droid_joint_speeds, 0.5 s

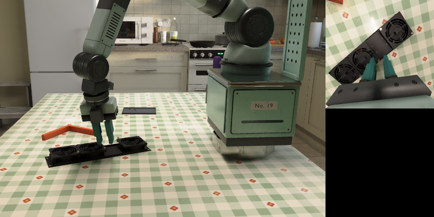R joints -7 55 10 102 -30 37 -41, 436 52 58, -13 -19 -97, -98 15 10, 24. Camera 362 1009 400, -10 -96 -25, -100 10 1

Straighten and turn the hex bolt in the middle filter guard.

[0.47, -0.01, 0.41, 0.24, -0.60, -0.34, -1.27, 0.75]
